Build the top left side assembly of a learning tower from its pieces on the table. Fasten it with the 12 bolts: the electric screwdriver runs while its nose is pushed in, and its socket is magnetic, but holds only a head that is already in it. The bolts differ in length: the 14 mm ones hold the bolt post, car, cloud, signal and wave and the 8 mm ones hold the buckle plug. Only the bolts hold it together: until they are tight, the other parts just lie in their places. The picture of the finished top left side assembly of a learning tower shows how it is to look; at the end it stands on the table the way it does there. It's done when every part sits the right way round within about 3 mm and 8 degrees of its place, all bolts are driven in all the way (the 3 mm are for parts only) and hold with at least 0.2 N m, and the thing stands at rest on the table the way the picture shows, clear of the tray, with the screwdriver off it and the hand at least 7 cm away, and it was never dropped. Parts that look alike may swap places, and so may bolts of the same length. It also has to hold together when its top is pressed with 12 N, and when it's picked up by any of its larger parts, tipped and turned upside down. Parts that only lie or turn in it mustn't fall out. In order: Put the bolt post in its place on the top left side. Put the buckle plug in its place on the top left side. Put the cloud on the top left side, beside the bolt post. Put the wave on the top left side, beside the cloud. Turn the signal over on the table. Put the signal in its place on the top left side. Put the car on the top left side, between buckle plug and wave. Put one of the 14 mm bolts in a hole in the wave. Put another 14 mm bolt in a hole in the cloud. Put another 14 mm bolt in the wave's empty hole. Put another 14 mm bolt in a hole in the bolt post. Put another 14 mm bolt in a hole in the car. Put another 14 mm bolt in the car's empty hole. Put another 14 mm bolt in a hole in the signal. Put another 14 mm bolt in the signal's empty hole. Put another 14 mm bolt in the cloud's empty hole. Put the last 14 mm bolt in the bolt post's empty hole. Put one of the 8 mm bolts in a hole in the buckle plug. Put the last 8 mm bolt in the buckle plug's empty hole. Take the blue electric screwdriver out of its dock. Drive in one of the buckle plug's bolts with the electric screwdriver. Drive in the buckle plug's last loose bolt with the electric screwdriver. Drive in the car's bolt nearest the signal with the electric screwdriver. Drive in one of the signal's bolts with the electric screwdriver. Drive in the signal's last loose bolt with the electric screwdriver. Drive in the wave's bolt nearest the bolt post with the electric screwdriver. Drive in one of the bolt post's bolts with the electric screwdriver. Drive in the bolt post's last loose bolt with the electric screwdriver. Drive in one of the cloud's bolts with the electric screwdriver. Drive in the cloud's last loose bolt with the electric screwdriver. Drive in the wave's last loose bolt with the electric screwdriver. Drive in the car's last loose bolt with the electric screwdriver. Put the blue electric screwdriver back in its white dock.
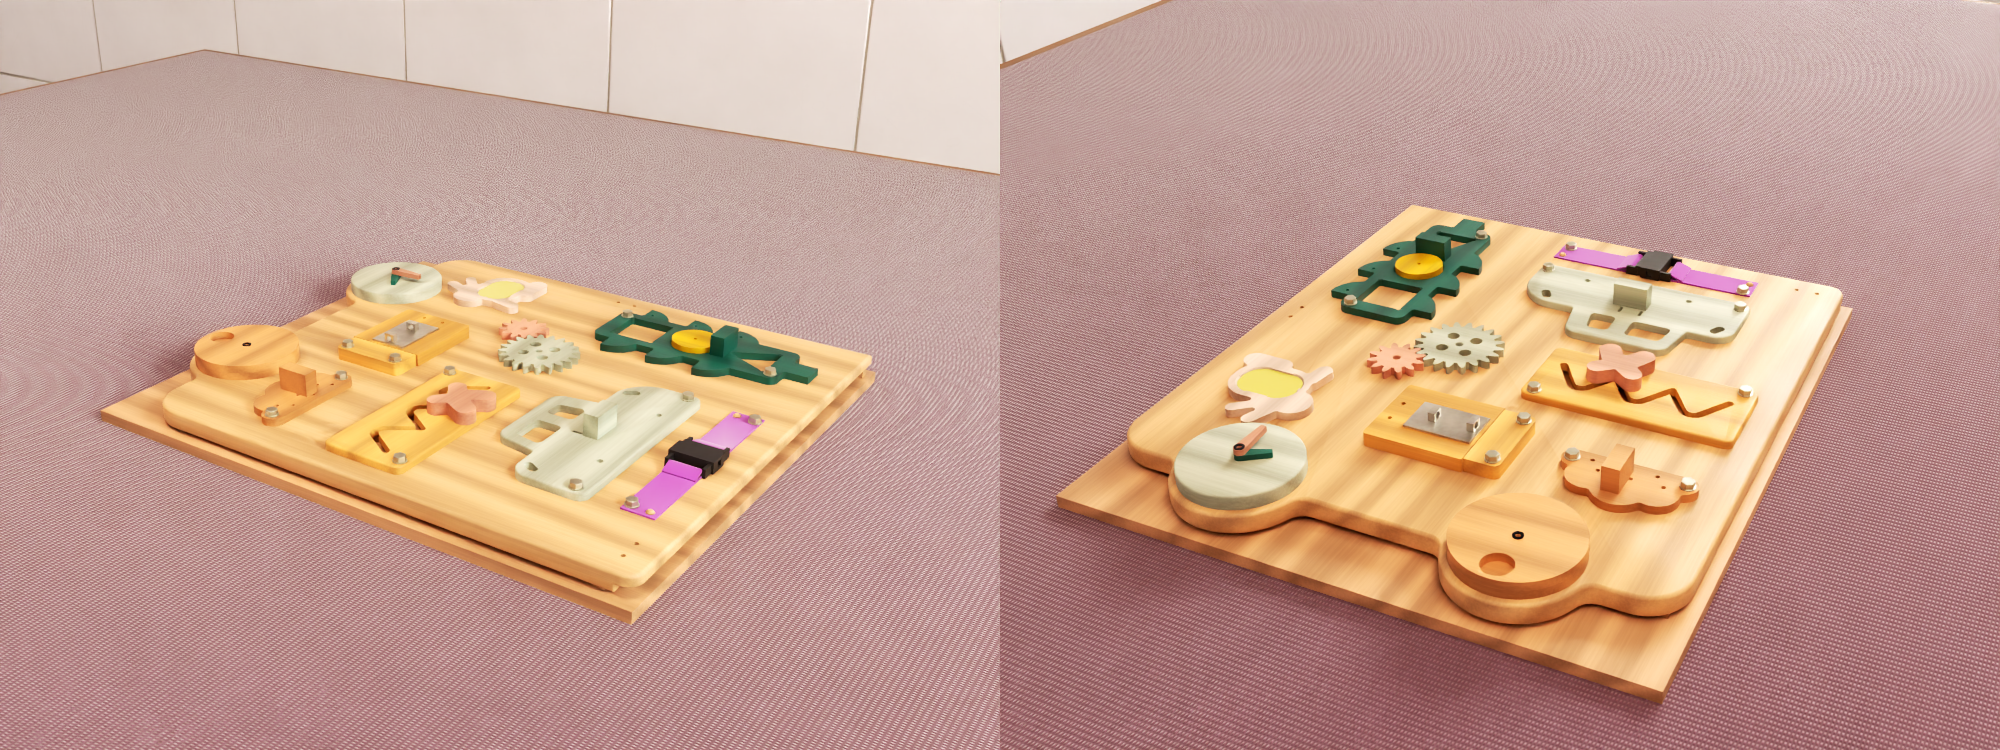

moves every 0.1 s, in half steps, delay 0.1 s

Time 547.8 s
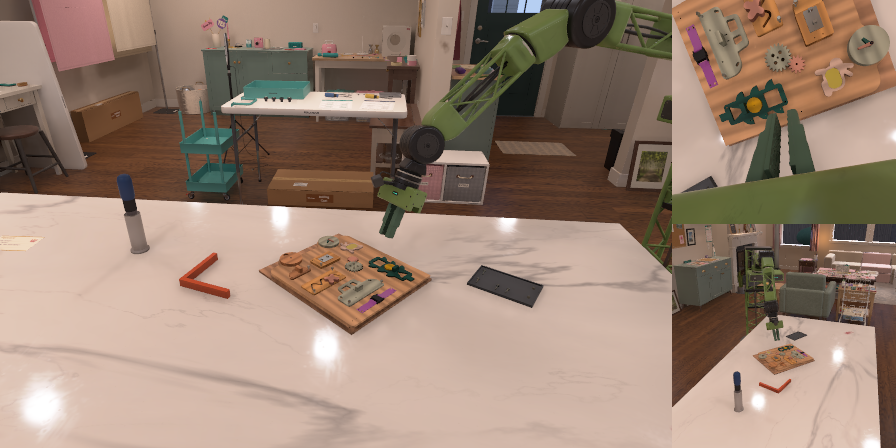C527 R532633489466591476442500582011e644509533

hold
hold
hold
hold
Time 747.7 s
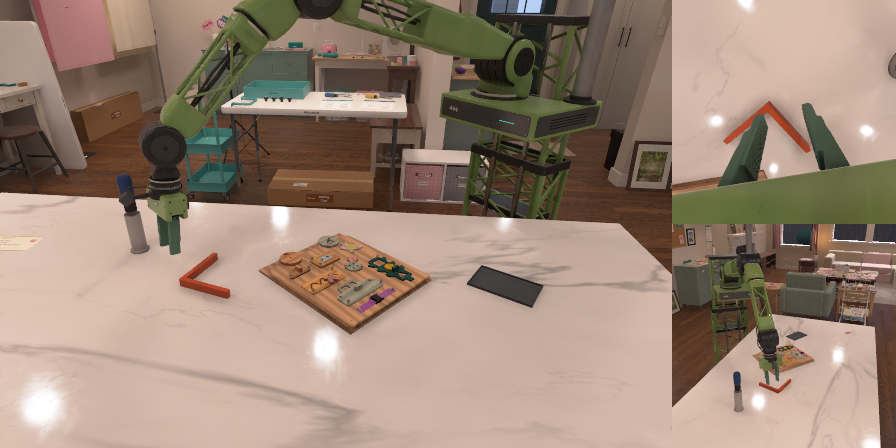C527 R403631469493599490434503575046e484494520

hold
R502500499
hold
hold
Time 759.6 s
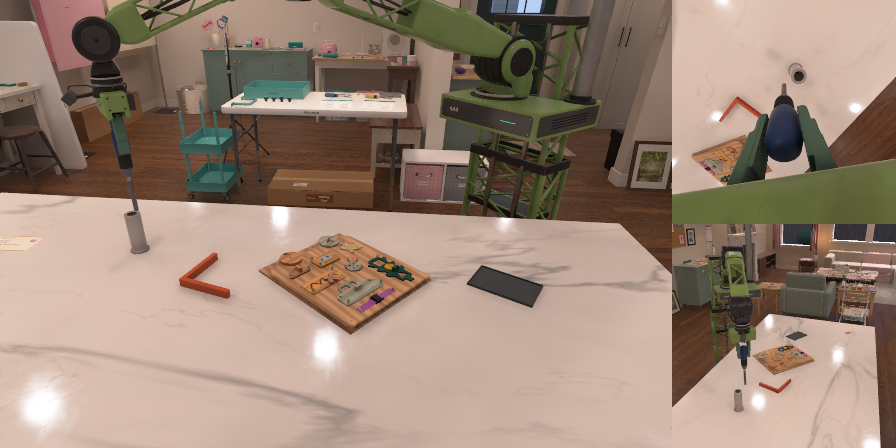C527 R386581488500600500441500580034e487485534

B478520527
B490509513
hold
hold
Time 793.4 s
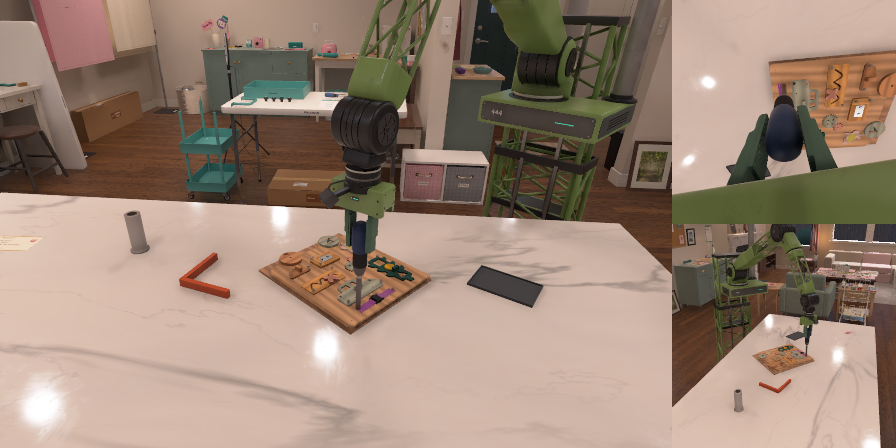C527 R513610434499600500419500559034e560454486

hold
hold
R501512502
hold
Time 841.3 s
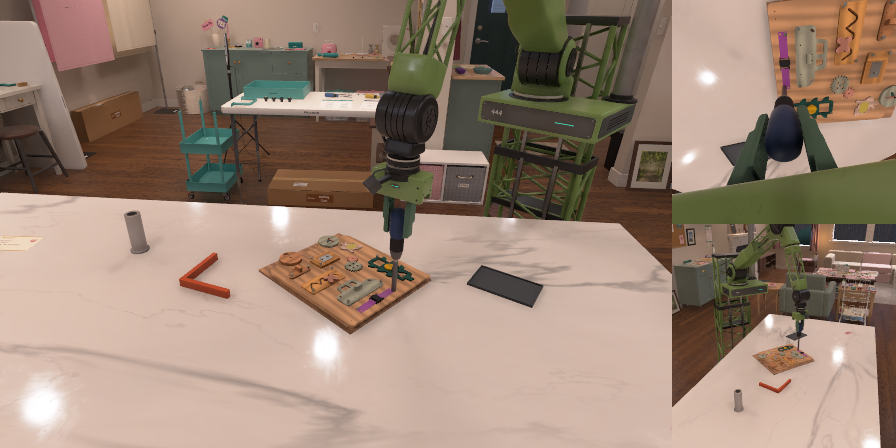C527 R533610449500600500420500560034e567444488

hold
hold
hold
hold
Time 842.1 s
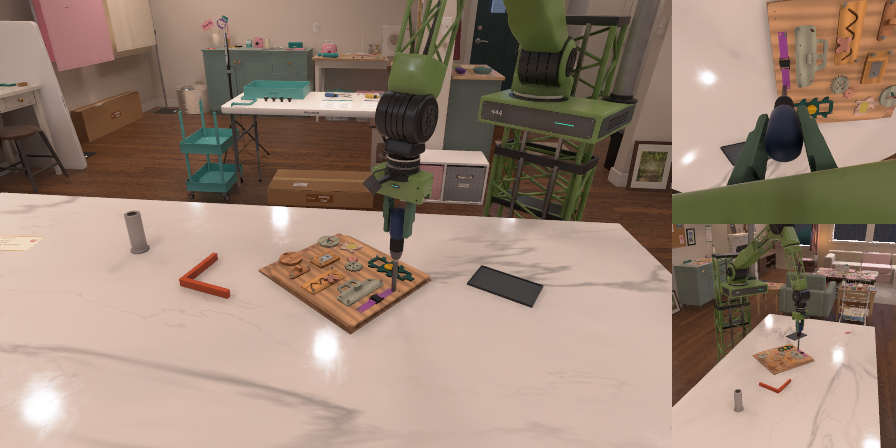C527 R533610449499600500420500560034e567444488

hold
hold
hold
R501500502
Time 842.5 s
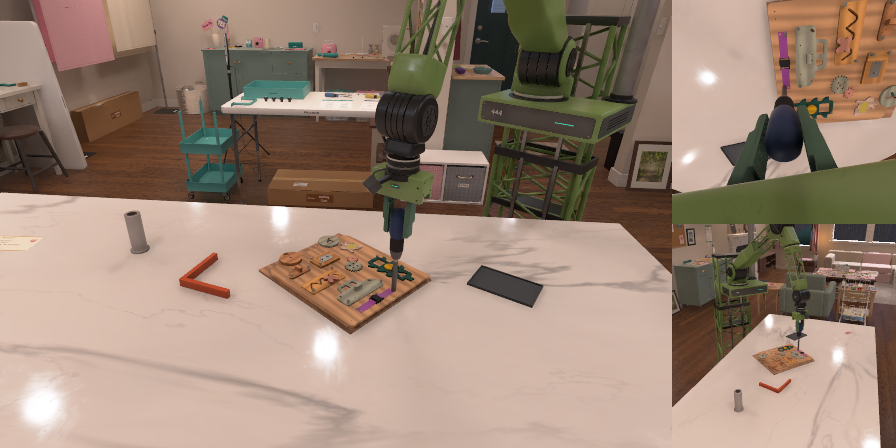C527 R533610449499600500420500560034e567444488

R501492502
R501480502
R501470502
R502464503500500500500
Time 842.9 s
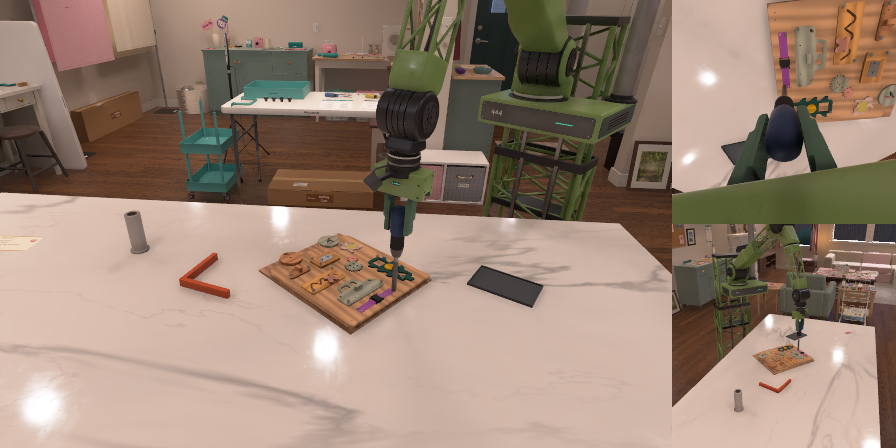C527 R533608450500600500420500560034e568440490

R501472502498500501500
R500486500
R501494502498500501500
hold
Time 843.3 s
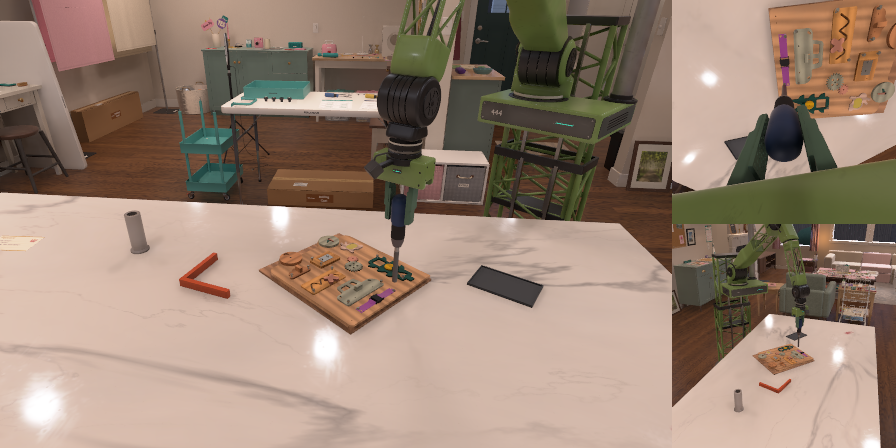C527 R534603450499600499420500560034e570437492

hold
hold
hold
hold
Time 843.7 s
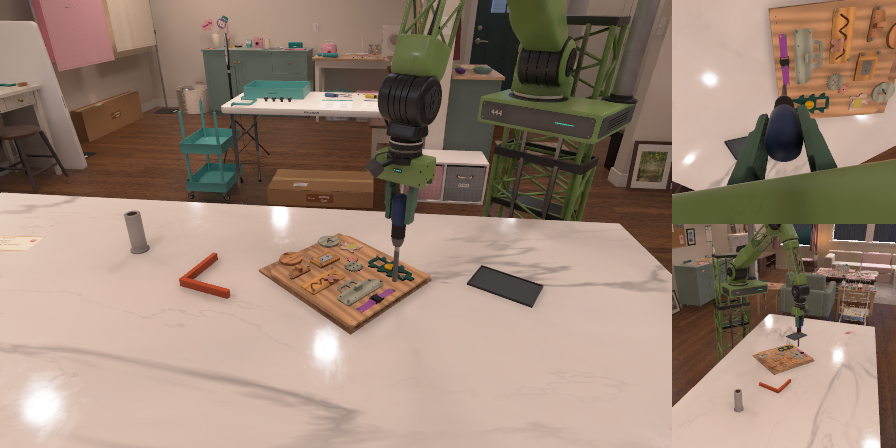C527 R534603450499600499420500560034e570437492

hold
hold
hold
hold
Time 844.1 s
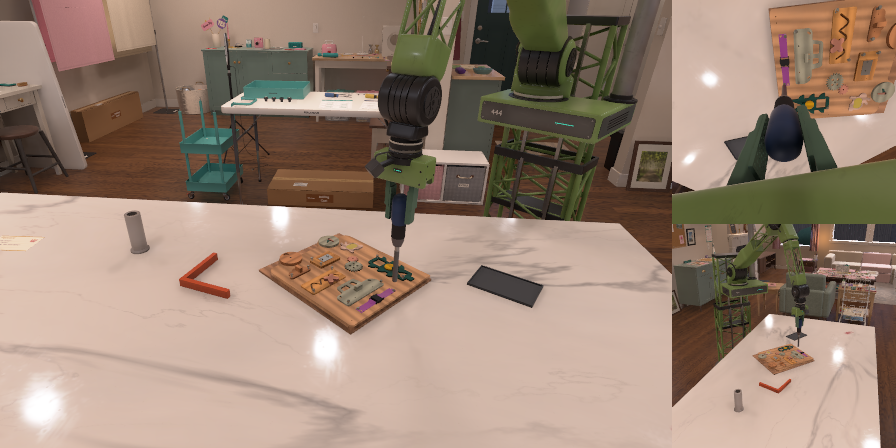C527 R534603450499600499420500560034e570437492

hold
hold
hold
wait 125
R500494500
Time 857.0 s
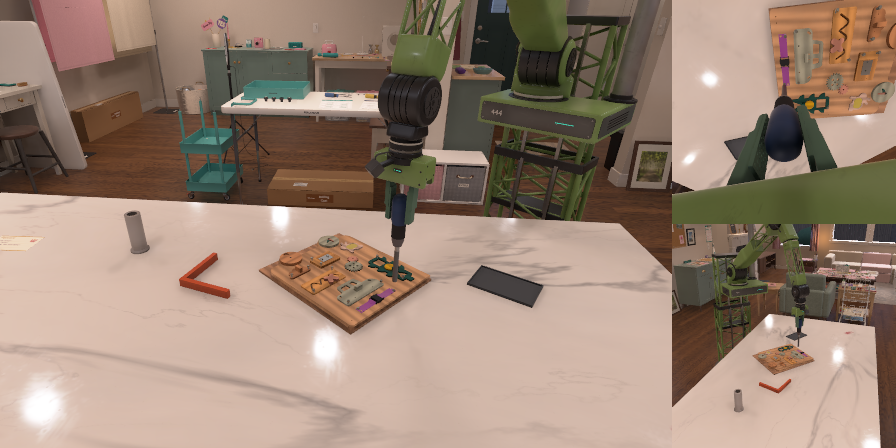C527 R534603450499600499420500560034e570437492

R498490501
R491488508
R483490518
R478492522
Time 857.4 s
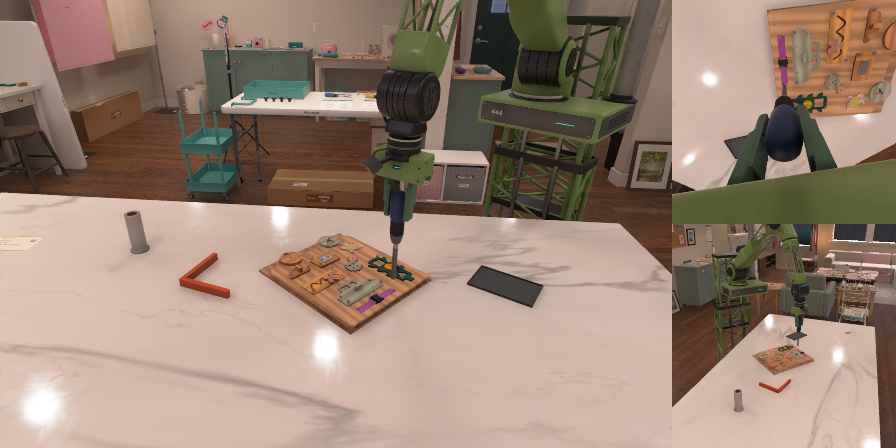C527 R532601452499600499420500560034e569436494

R478494522
R482496517
R487498513
R493498507
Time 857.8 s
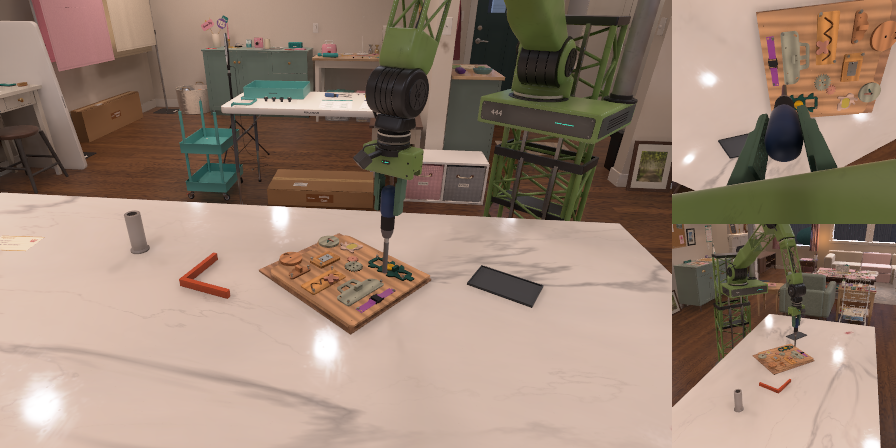C527 R528600456499600499420500560034e566435497

hold
hold
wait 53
R498504501
R498510501
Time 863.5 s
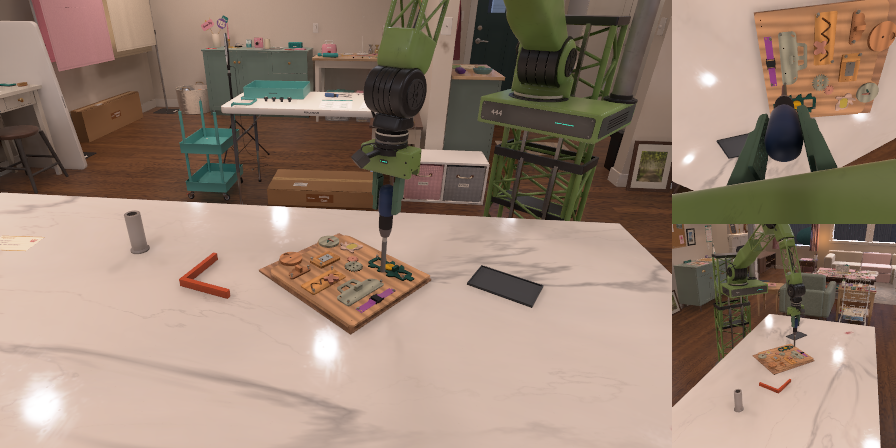C527 R528601456499600499420500560034e566436497

R498516501
R498520501
R498518501
R500512500
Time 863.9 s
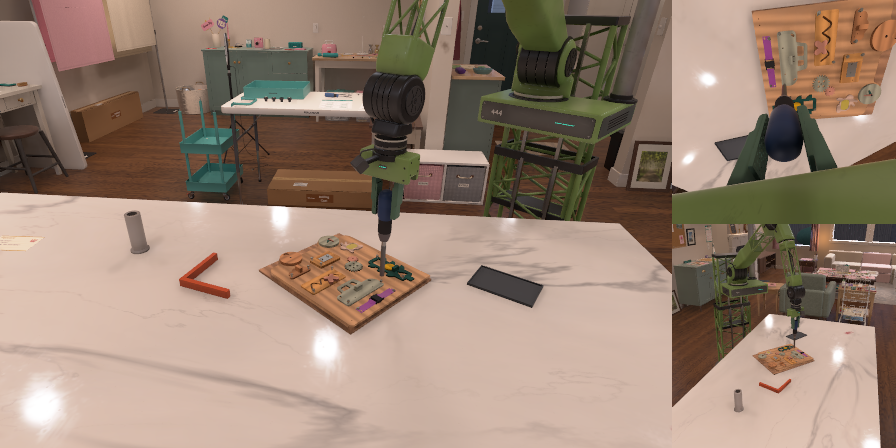C527 R527605456499600499420500560034e564439496

R500506500
R500504500
R500504500
R500502500
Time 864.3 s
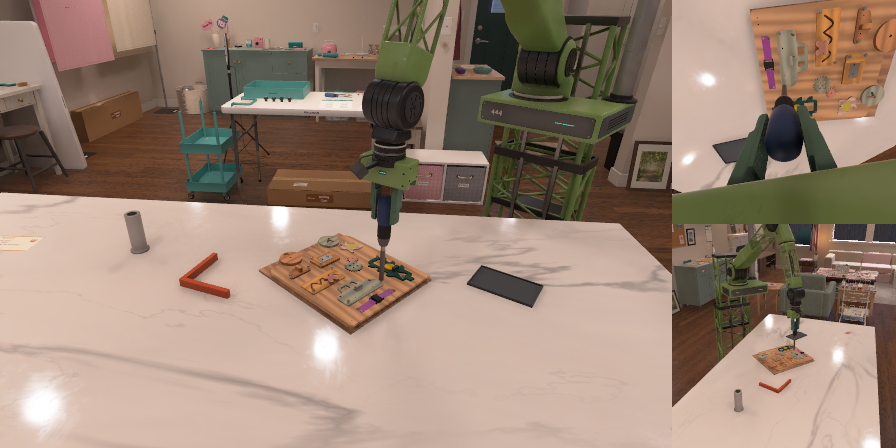C527 R527607456499600499420500560034e563440495

R500506500
R500512500
R500512500
hold
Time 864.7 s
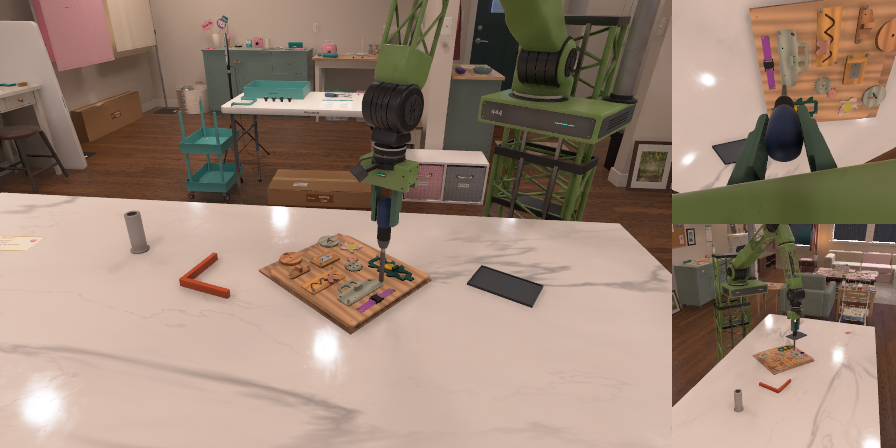C527 R527608456499600498420500560034e563441494

hold
hold
hold
R501508502
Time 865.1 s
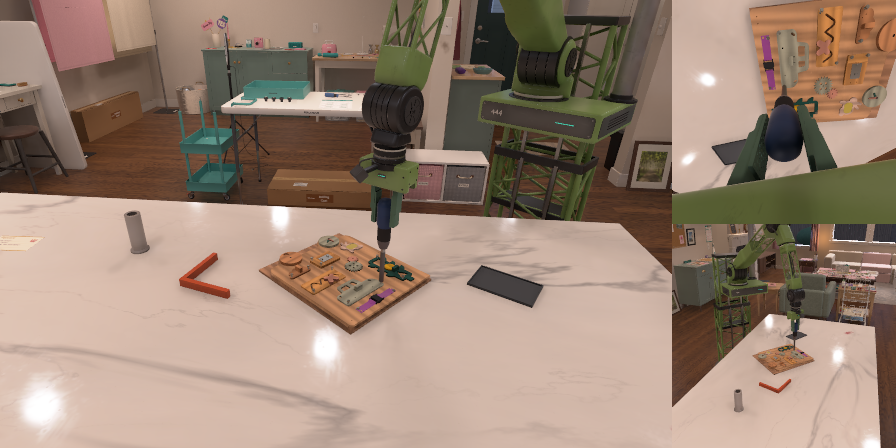C527 R527608456499600498420500560034e563441494

hold
hold
R498508501
R498508501
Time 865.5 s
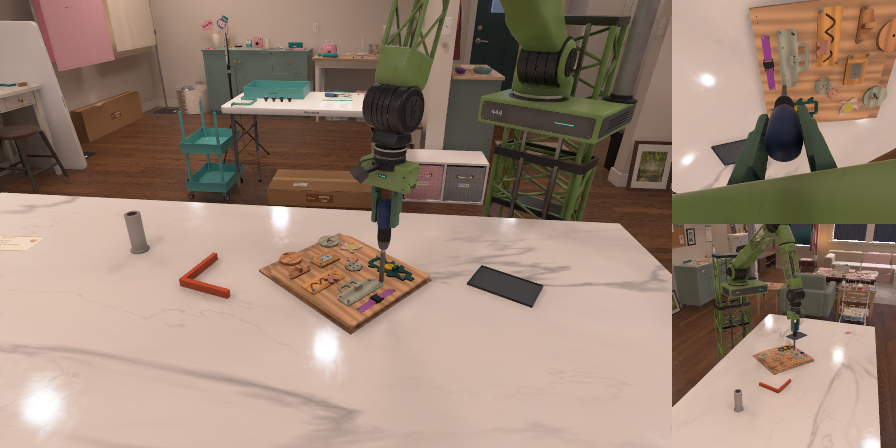C527 R527608456499600498420500560033e563441494

hold
hold
R500508500
hold
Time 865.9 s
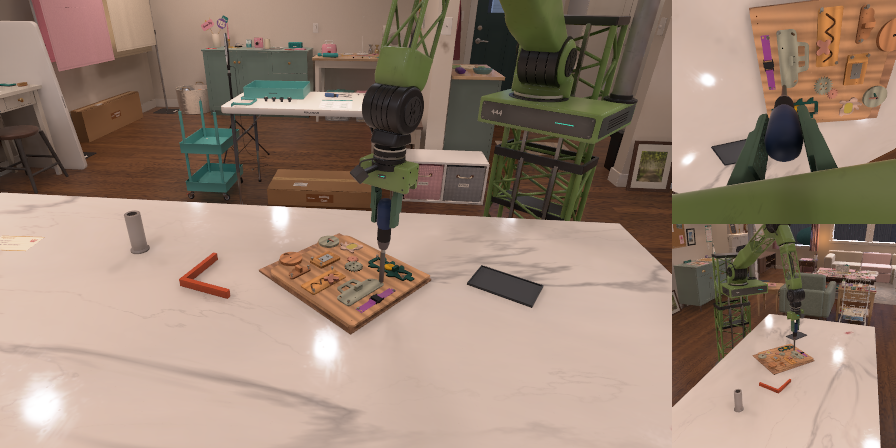C527 R527608456499600498420500560034e563441494

hold
hold
R500510500
hold
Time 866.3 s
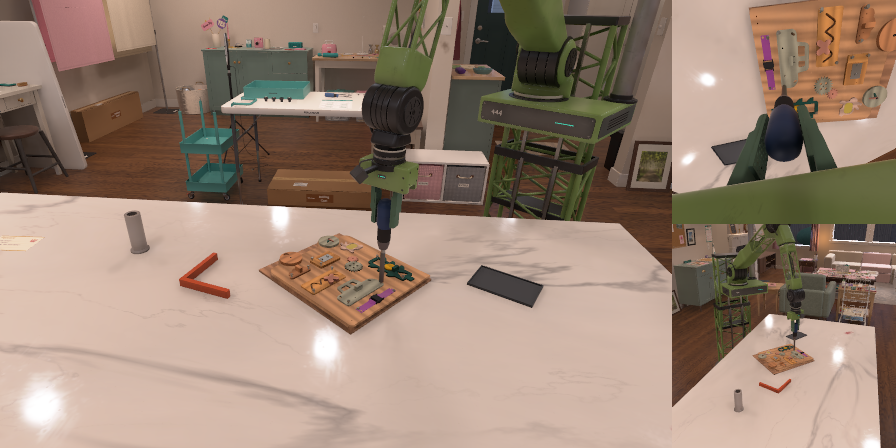C527 R527608456499600498420500560034e563441494

hold
hold
hold
hold
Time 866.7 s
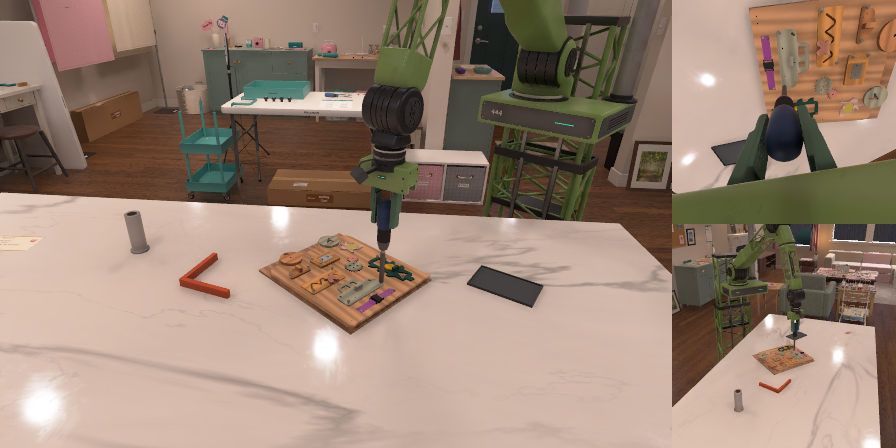C527 R527609456499600498420500560034e563441494

hold
hold
hold
hold
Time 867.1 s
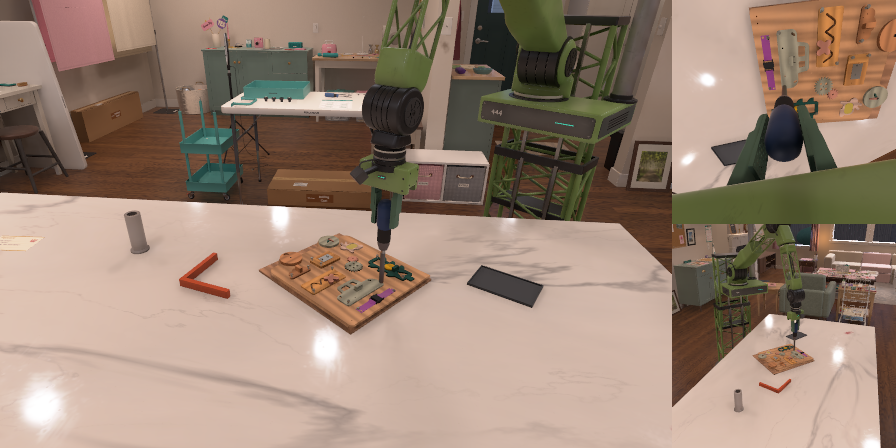C527 R527609456498600499420500560034e563442494

R501508502
hold
hold
R500508500
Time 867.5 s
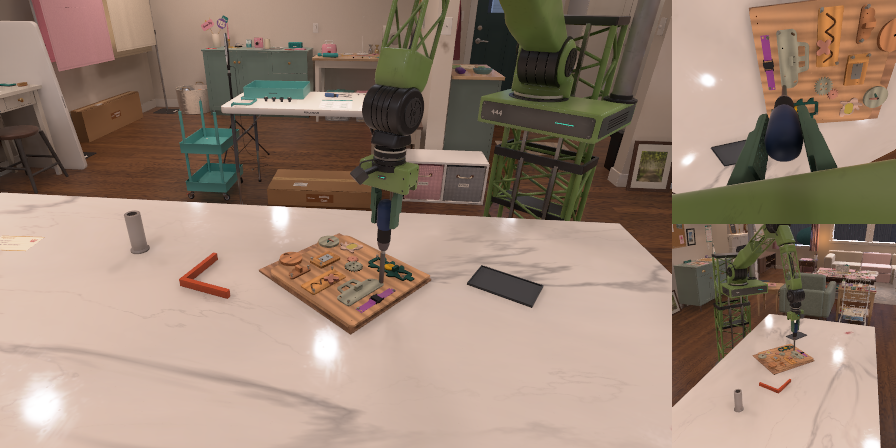C527 R527609456498600498420500560034e563441494

R500512500
R500508500
hold
hold
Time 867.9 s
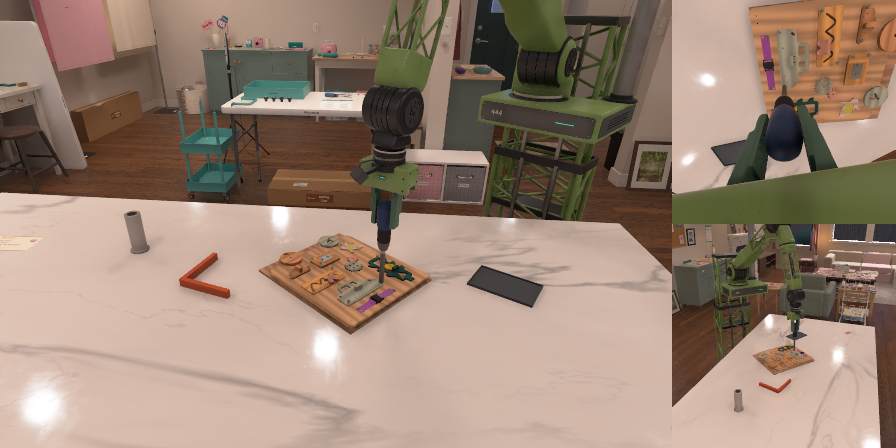C527 R527609456499600499420500560034e563442494

R500510500
hold
hold
hold
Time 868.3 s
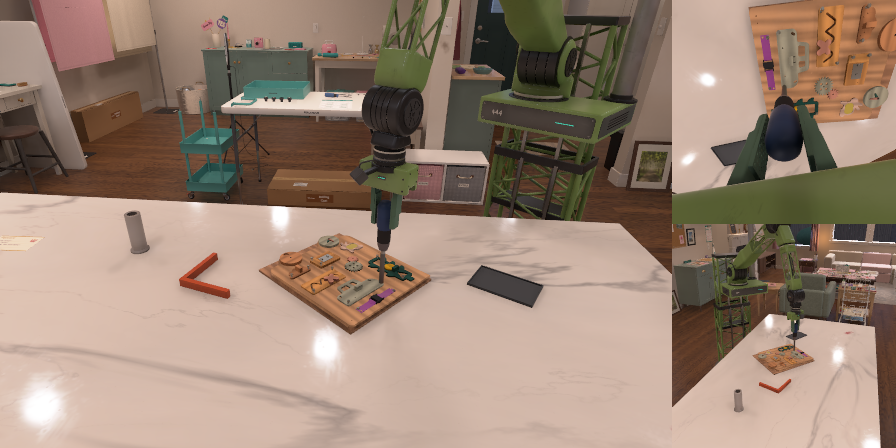C527 R527609456499600498420500560034e562442494

hold
hold
hold
hold
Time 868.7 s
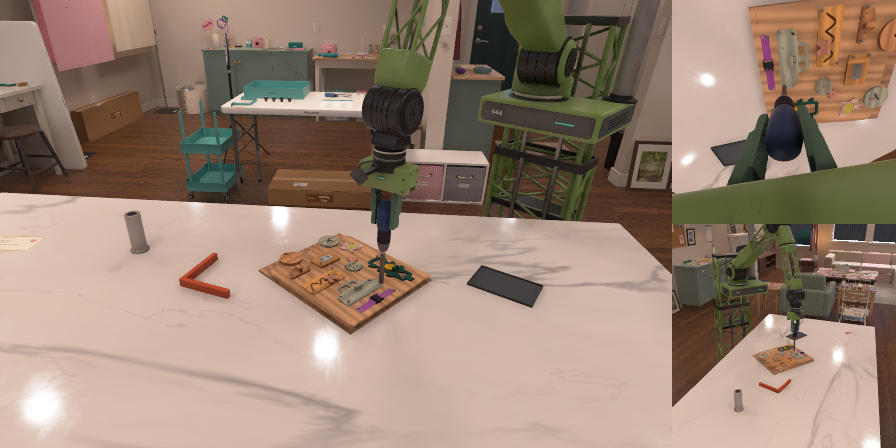C527 R527609456499600499420500560034e562442494

hold
hold
hold
hold
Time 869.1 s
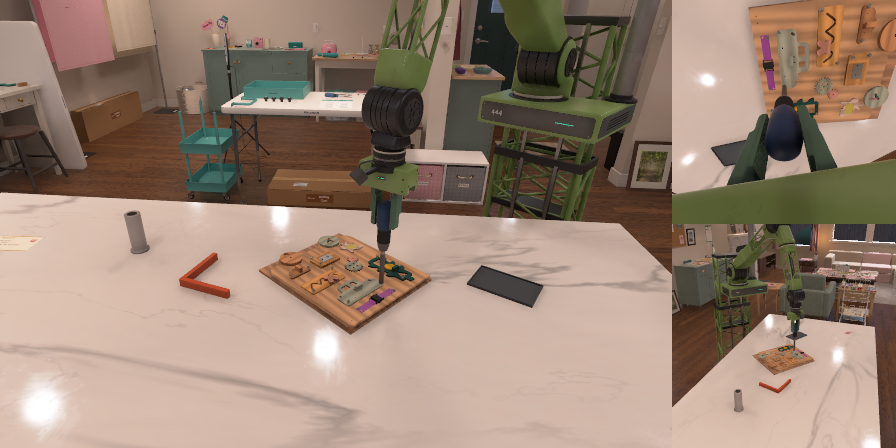C527 R527609456499600498420500560034e562442494

hold
R500510500
hold
R500508500
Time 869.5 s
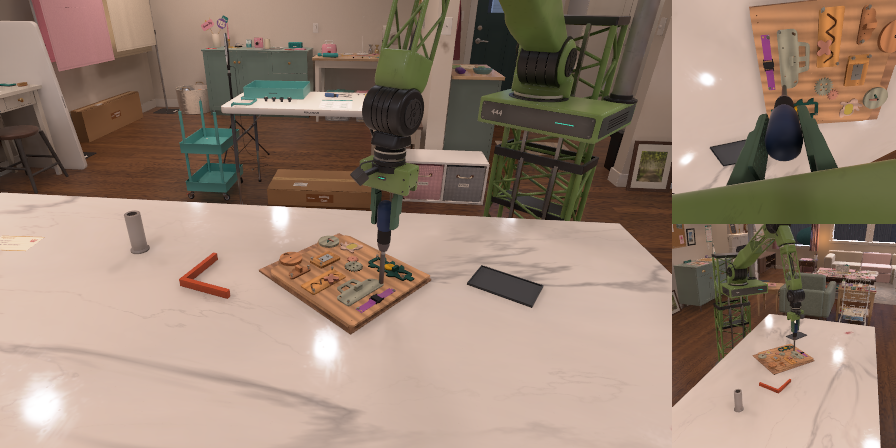C527 R527609456499600498419500559034e562442494

hold
hold
hold
hold
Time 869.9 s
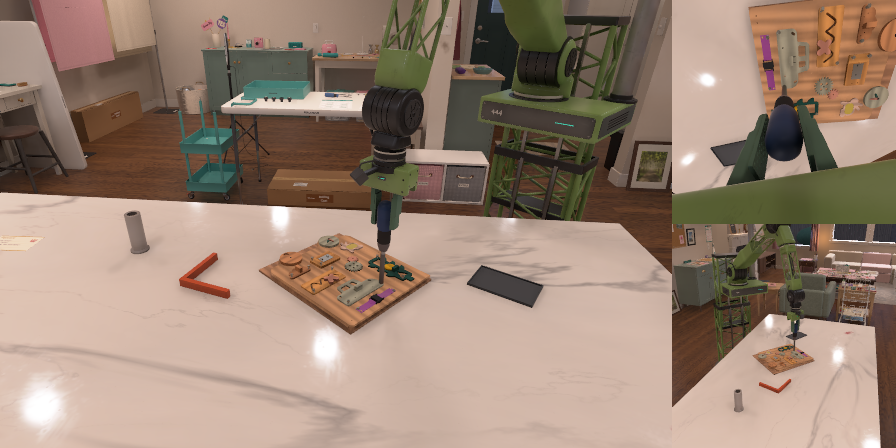C527 R527609456499600498420500560034e562442494

hold
hold
hold
hold
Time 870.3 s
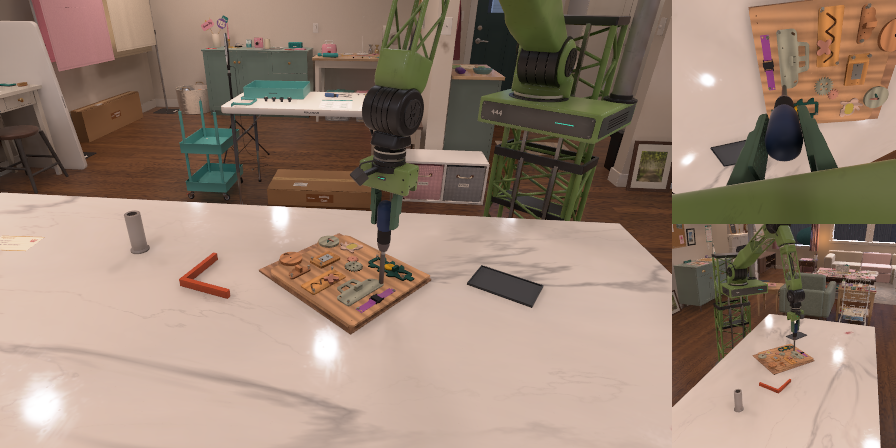C527 R527609456499600498420500560034e562442494

hold
hold
hold
hold
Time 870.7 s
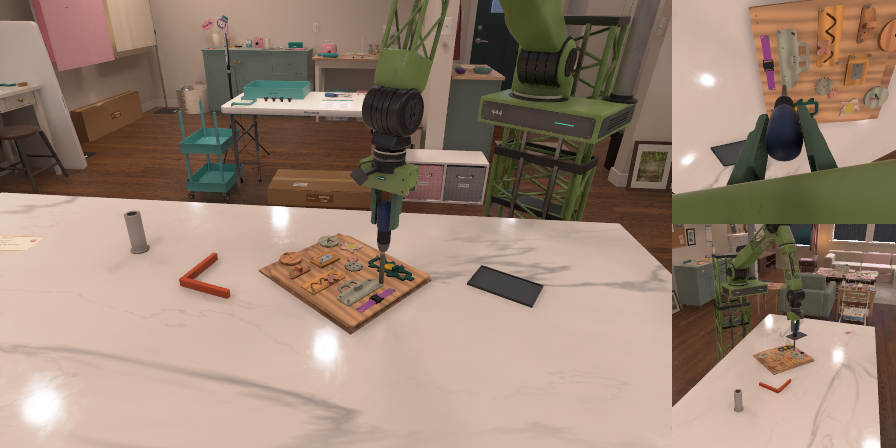C527 R527609456499600498420500560034e562442494

hold
hold
hold
hold
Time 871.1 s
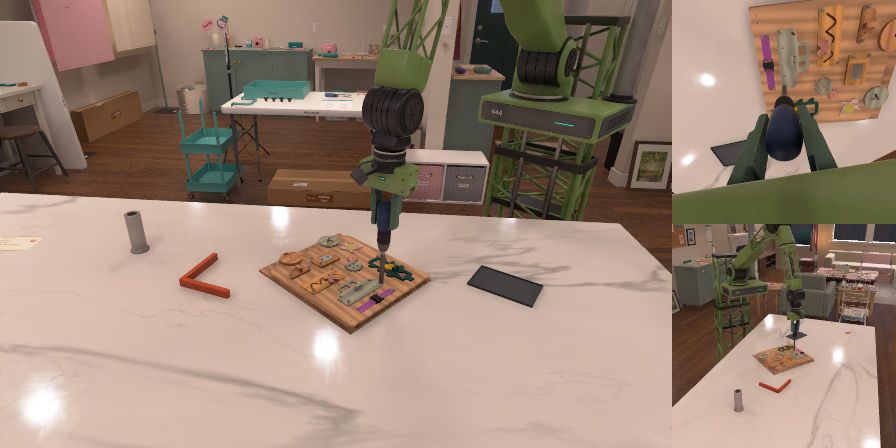C527 R527609456499600498420500560034e562442494

hold
hold
hold
hold
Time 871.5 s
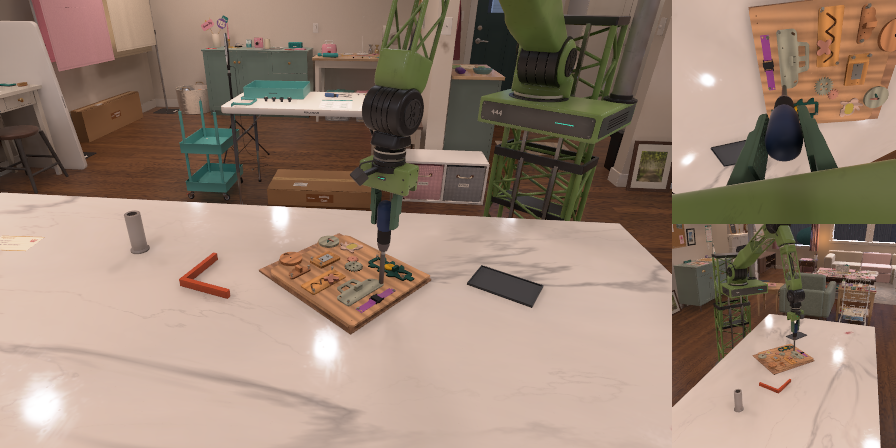C527 R527609456499600498420500560034e562442494

hold
R500504500
R500498500
R501486502
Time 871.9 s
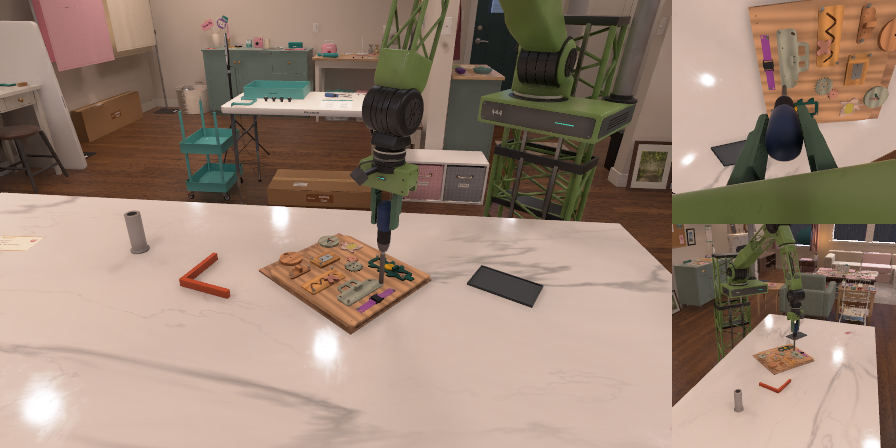C527 R527609456499600499420500560034e563441494

R504472502
R513464505
R529466512
R542478515
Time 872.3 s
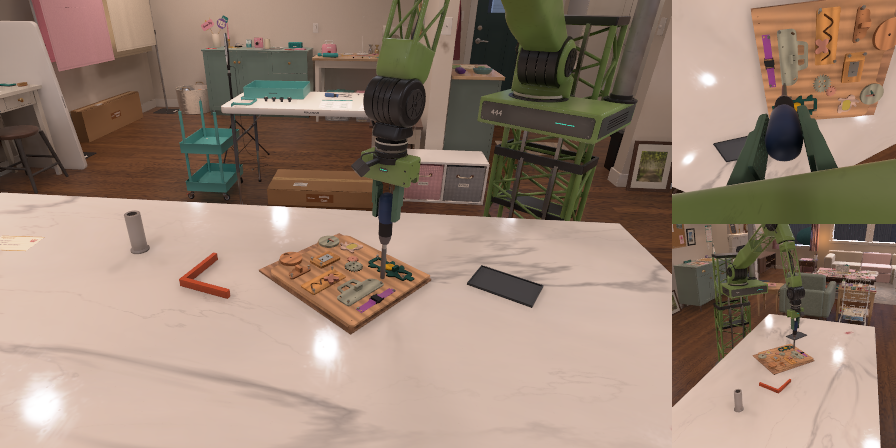C527 R529603457499600498420500560034e566436496

R551488519
R544492516
R532494512
R519498507
